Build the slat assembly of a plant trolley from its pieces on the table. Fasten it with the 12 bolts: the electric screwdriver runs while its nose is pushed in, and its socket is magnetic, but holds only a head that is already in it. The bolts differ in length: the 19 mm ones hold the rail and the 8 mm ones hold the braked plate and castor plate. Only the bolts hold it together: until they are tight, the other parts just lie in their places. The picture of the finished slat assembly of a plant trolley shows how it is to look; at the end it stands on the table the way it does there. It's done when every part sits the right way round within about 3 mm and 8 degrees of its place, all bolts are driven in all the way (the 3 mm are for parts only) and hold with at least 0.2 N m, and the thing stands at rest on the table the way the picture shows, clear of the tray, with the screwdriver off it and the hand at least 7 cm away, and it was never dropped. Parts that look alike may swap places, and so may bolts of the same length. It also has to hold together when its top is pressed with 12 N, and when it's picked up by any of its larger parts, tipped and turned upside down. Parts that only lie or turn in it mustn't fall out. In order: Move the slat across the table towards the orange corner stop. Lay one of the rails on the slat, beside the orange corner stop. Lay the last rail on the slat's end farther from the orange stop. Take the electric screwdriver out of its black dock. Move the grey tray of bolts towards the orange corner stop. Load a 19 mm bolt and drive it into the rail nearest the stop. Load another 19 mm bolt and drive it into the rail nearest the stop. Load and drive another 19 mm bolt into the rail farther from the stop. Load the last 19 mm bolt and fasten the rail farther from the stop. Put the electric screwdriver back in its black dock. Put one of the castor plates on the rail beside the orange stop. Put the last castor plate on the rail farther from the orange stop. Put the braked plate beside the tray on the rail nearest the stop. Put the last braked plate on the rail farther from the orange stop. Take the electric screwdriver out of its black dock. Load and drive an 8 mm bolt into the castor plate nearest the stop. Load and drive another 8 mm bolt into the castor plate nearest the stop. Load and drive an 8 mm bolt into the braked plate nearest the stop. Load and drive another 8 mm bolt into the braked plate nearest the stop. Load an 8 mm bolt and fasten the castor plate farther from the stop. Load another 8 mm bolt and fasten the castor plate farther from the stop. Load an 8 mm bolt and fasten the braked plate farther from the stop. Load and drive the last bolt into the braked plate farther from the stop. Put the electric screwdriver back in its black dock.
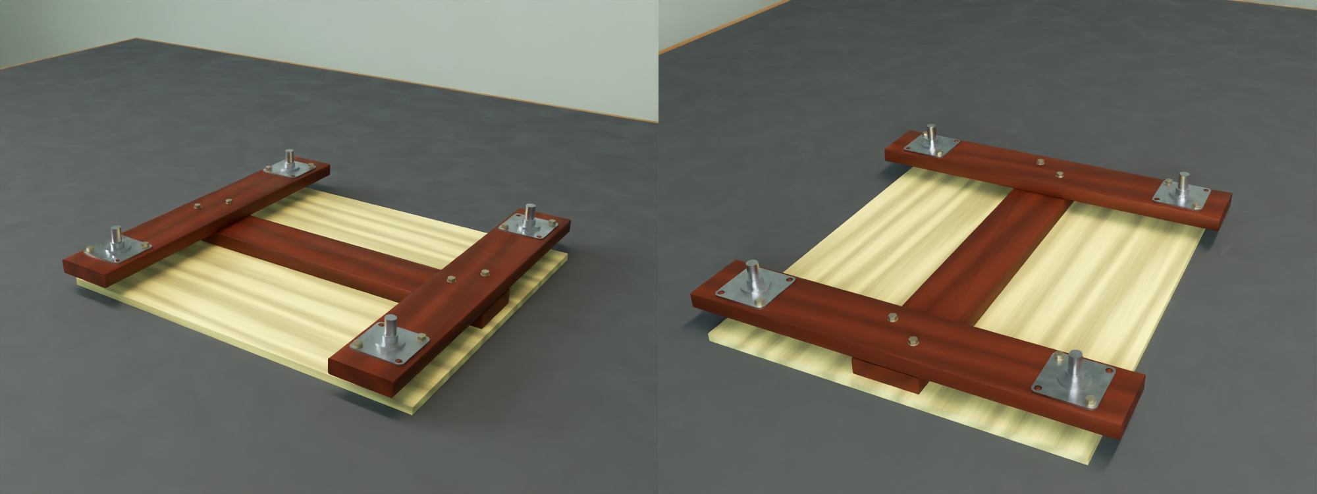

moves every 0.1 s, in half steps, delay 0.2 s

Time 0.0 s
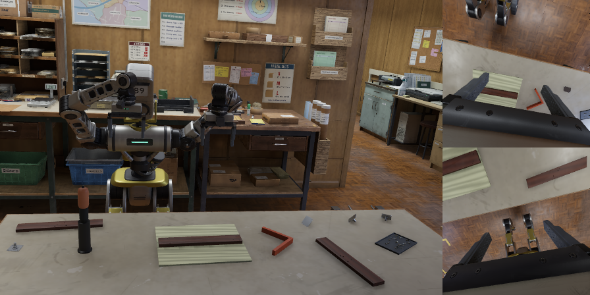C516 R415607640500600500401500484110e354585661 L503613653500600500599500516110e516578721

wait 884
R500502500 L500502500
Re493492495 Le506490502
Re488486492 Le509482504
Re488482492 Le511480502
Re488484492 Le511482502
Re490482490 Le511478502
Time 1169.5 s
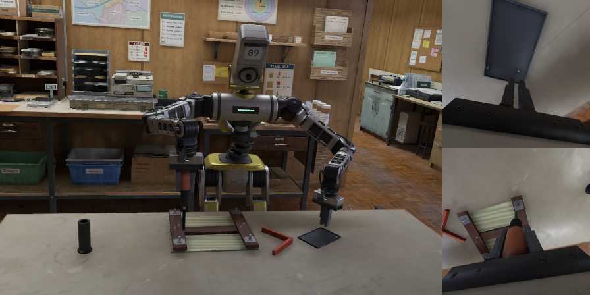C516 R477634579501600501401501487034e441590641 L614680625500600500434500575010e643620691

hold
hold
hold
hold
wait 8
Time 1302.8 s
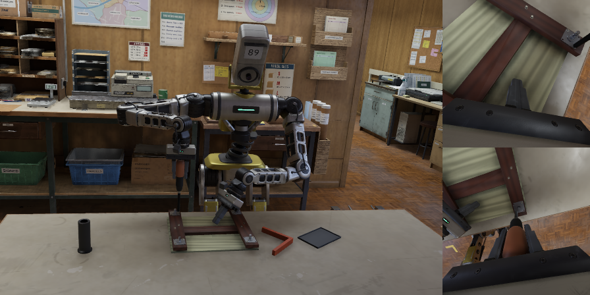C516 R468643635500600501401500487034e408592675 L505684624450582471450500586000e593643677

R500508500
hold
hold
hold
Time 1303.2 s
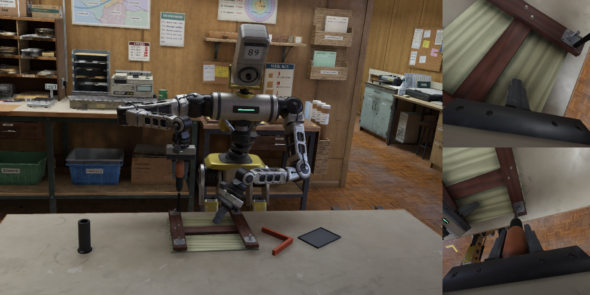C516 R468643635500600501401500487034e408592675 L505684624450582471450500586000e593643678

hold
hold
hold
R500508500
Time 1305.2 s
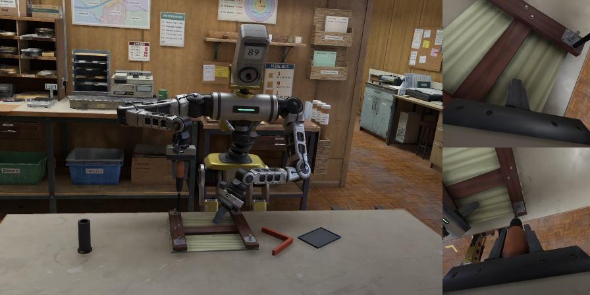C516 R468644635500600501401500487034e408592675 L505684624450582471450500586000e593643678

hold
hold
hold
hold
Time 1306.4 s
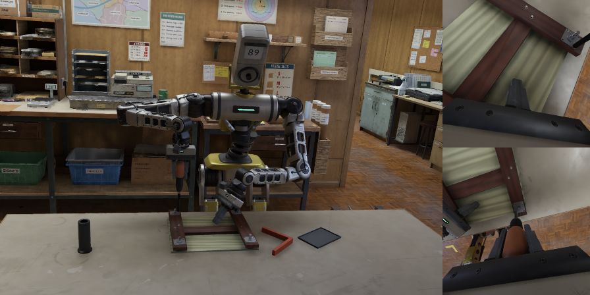C516 R468644635500600501401500487034e408592675 L505684624450582471450500586000e593643678

hold
hold
hold
R500510500
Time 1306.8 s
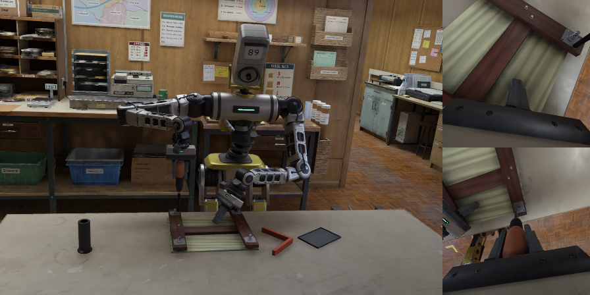C516 R468644635500600501401500487034e408592675 L505684624450582471450500586000e593643678

R502506501
R502496501
R500484500
R500472500 L500502500
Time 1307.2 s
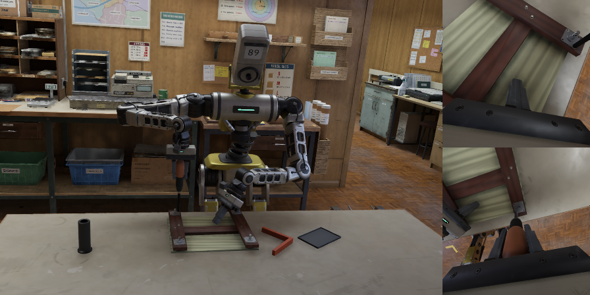C516 R468643635500600500401500487034e408592675 L505684624450582471450500586000e593643678

R499460497
R499462497 L500496500
R499472497 L500486500
R500482500 L499476497
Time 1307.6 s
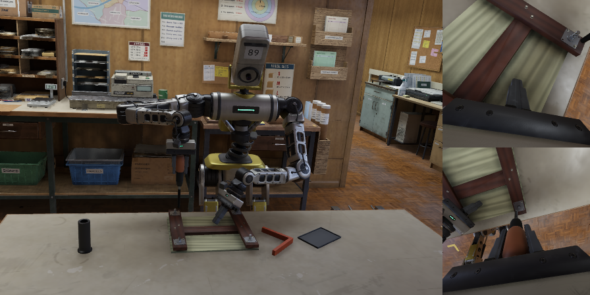C516 R468637635501600500401501487034e408591675 L505684624450582471450500586000e593643677

L500470500
L500472500
L501480498
L501488498
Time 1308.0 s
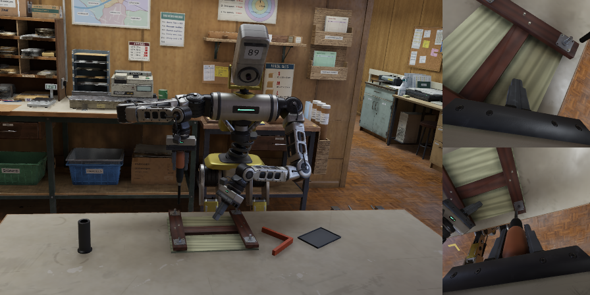C516 R468634634501600500401501487034e408590675 L505679624450582471450499586000e594642676

hold
hold
hold
hold
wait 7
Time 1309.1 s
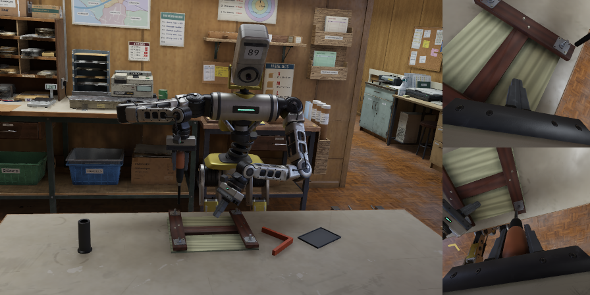C516 R468634634501600500401501487034e408590675 L505677624450582472450499586000e594642675

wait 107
R497498501 L502498501
R491494506 L513496502499500497500
R479488513 L528492505501500496500e517502504
R462478520 L552482506505500493500
R444472525 L572476508508500488500
R430470532 L588470506507500486500
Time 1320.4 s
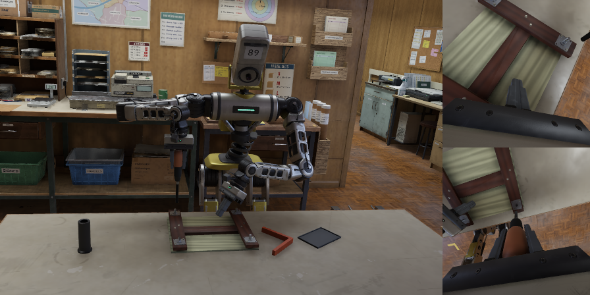C516 R464633636501600500401501487034e407589677 L509676624452583472450500586000e596642676

R420470535 L599470507508500484500
R418466539 L605468506510500485500
R419462541e493472595 L604466503510500485500
R419462544 L604464501511500483500
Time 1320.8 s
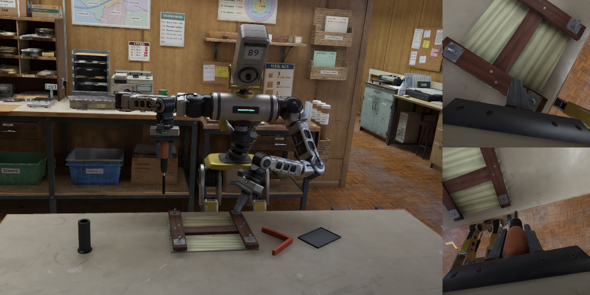C516 R449627643501600500401501487034e402582694 L528669626461589477450500586000e608638675

R421464545 L604462503511500483500
R421466545 L605466506508500484500
R425468543 L608470508508500484500e555470516
R432472539 L610470505511500483500
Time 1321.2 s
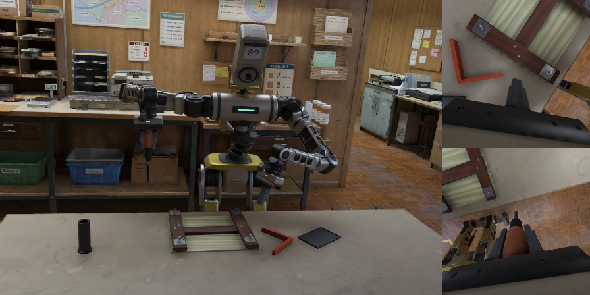C516 R432619653501600500401501487034e402576715 L551662626471594483449500586000e621631676

R443476531 L609468504511500483500
R458482522 L610466505508500484500
R474488514 L610466509508500484500
R488492507 L607468510510500485500e547450523
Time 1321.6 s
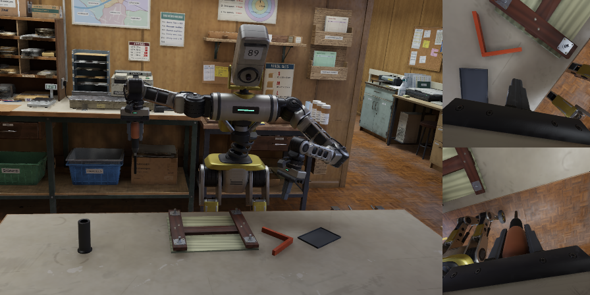C516 R418614660501600500401501487034e405574729 L574655628483598490449500586000e633624679

R496496502 L602472507510500485500e544446520
L593474505510500485500e536448518
L578478503509500487500e530452513
L557482502504500491500
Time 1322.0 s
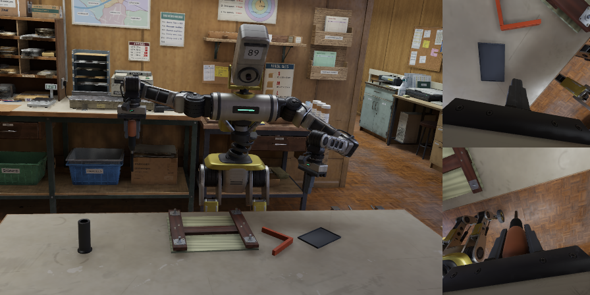C516 R416613662501600500401501487034e406574731 L596648629494600496450500586000e643613685

L535488505502500494500
L515494503
hold
hold
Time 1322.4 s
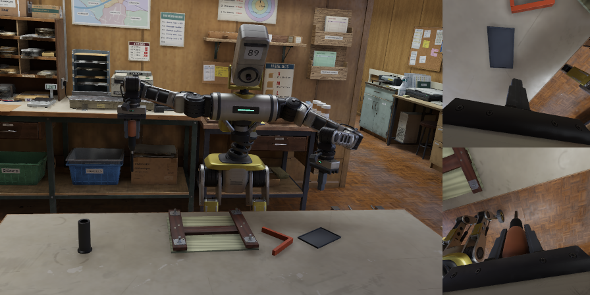C516 R416613662501600500401501487034e406574731 L607645630500600500450500586000e648606687

L500500500
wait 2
B500500501
R502498497500498500500 L503500502500498500500 B499500506
R507498490 L509500508500496500500 B499500513
R512498482500496500500 L517500514500496500500 B498500521
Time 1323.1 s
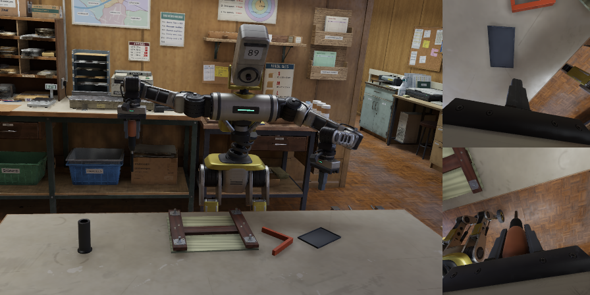C516 R416613661501600500401501487034e406574731 L607645630500600500449500586000e648606688

R516498477500494500500 L522502517500494500500 B497500528
R517498475500492500500 L521502519502494501500 B496500536
R519498476500492500500 L519500522500494500500 B495500542
R519498476500494500500 L520500521500494500500 B495500549
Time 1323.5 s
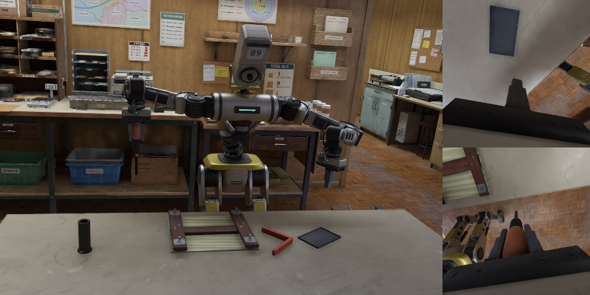C516 R423613651501600501403501476034e404574721 L617645640500600500440500580000e652605699

R519498479499494502500 L518500520500494500500 B494500554
R518498481499494502500 L515500520500494500500 B494499560
R518498484500494500500 L513500521500494500500 B493499565
R517498485 L511500520500494500500 B493499570
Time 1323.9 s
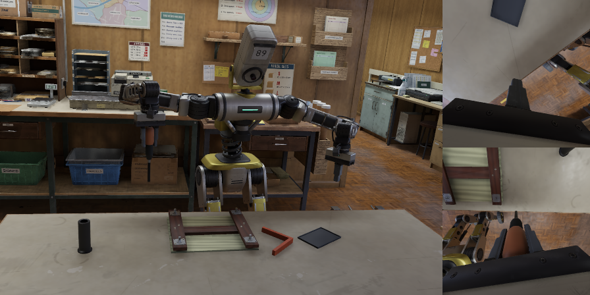C516 R440613634500600501410500457034e406574698 L632645661500600500426500567000e656603725

R518498488500496500500 L509500518500496500500 B492500574
R517498492500496500500 L509500518500496500500 B492500577
R516498494498496499500 L508500517500496500500 B492500580
R513498495498496499500 L504500512 B491499583
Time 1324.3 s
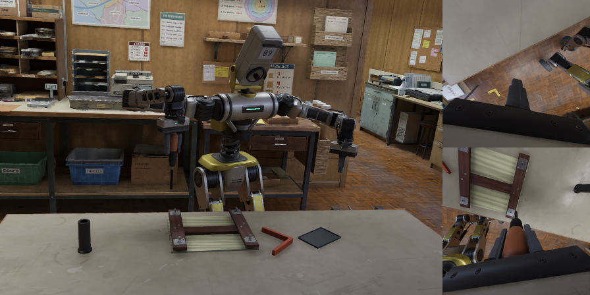C516 R465613618500600501423500436034e415575671 L644645692500600500411500547000e653601759

R511498495 L500500510500498500500 B491499584
R507498497500498500500 L500500507500498500500 B491499585
L501500506 B491499585
R503498499 B491499584
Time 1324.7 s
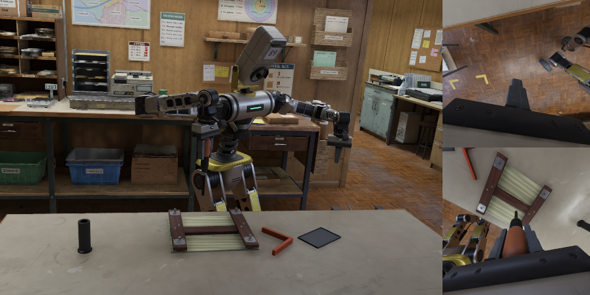C516 R495613608500600501443501418034e432576646 L648645728500600500402500521000e639600795

R499496502 B491499583
R497498501 L499500497 B492500581
R494498501 L501500496 B492500579
R493498500500502500500 L503500492 B492500576
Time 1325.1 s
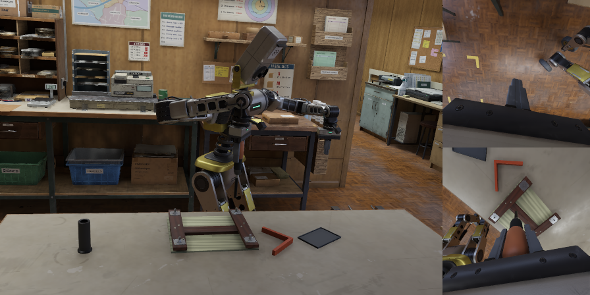C516 R525613607500600501465501406034e455576627 L643645762500600500400500496000e617599825

R488498499500504500500 L502500489500502500500 B492499572
R485498497500504500500 L503500488500504500500 B493499568
R483498496500504500500 L506500485502504501500 B494499563
R482498495500504500500 L507500483502504501500 B494500558
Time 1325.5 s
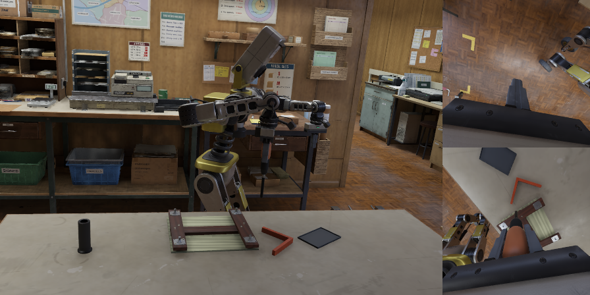C516 R549613612500600501485500401034e477576617 L632645788500600500403500475000e593600844

R480498494500504500500 L510500482500506500500 B494500552
R477498494500504500500 L510498482 B495500545
R477498491500506500500 L512498479500506500500 B496500538
R476500489500506500500 L513500477500506500500 B497500532
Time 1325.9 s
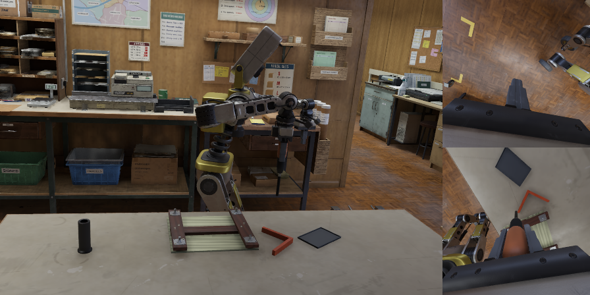C516 R563612618499600500499500400034e492575614 L622645803500600500407500462000e574602854

R473498489500506500500 L513502477500506500500 B498500525
R473498489500506500500 L513500477500506500500 B498500518
R472498488500506500500 L516500477500506500500 B499500510
R472498488500506500500 L517500475500506500500 B498500503
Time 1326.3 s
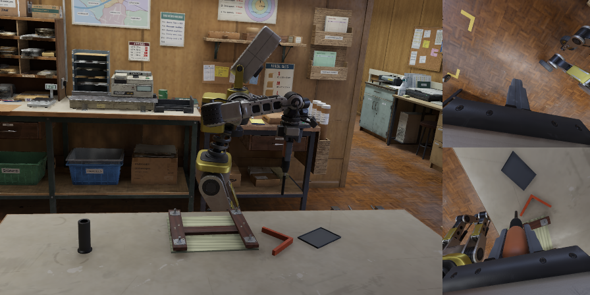C516 R568612621499600500504500400034e498573615 L617645808500600500409500458000e565604856

R475498488500506500500 L516500477500506500500 B491500500
R481498492500506500500 L510500482500506500500 B480500500
R485496497 L501498491 B468500500
R491496499 L499498497 B457500499
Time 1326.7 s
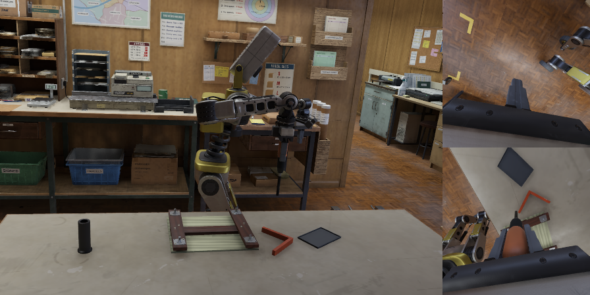C516 R561613618499600501500501400034e492572618 L618645804500600500408500461000e567606853

R496498499 B448500499
B442500500
B437500500
B434500499
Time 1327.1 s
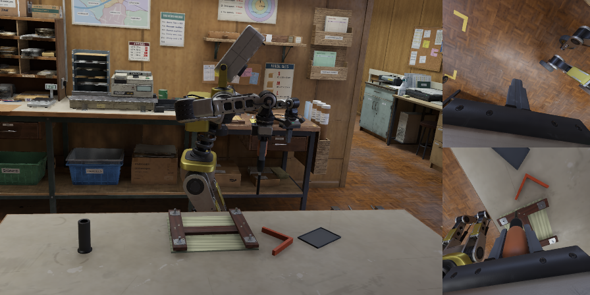C516 R540613618499600500499500400034e473572619 L599645803500600500408500462000e551606852

R497498501 L498500499 B434500499
B436500499
B439500499
B445500499
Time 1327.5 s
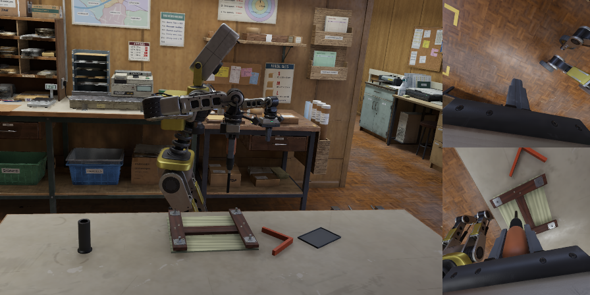C516 R512613619500600500499500400034e445572619 L570645803500600500407500462000e523606852

R503498499 B454500500
R504498501 L502500501 B463500500
B474500500
B485500500
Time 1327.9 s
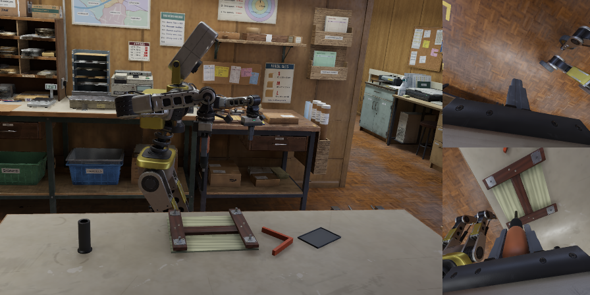C516 R489612619500600500499500400034e421572620 L548645803500600500407500462000e500606852

R500500500 L503502499 B493500496
R493500495500502500500 L508502491500502500500 B487500485
R472498488500508500500 L515500474500508500500 B473501468
R445496482500512500500e456504526 L518496456500512500500 B457502452
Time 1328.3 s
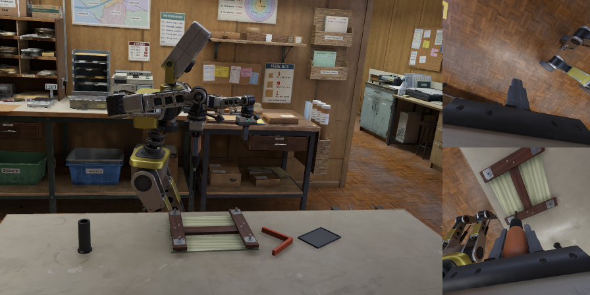C516 R482613619499600500498500400034e412572620 L543645803500600500407500463000e492606852

R433496481501514498500 L517496446501512498500 B447503440
R445498484501512498500 L515500450501512498500 B442503434
R462498491500508500500 L510500463498508499500 B442503434
R484496499 L504498483498504499500 B447503440
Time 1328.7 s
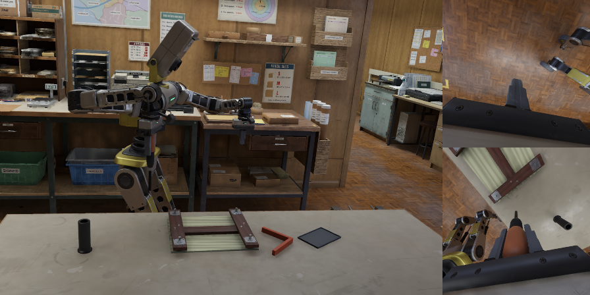C516 R434613612500600501474501403034e374572631 L535645778500600500401500486000e496607839

R508496503499498502500 L500500507500498500500 B457502451
R533498505499494502500 L499502530500494500500 B471501467
R554500503499490502500 L499504550499490502500 B487501484
R567498502500486500500 L498504559499488502500
